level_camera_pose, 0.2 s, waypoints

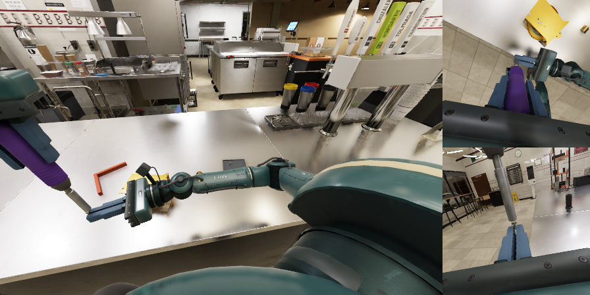R -302 344 180, -92 0 -40, -40 0 92, 4. L -305 160 179, 0 100 -1, 91 0 41, 30. Base. Head -34 38. Camera 525, 0 62 79, 100 0 0
R425586295408500460460500592004 L424540295500600499591500541030 B500500500 E500500

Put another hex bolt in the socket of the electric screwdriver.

R425586295408500460460500592006 L424542295500600499591500541015 E501500
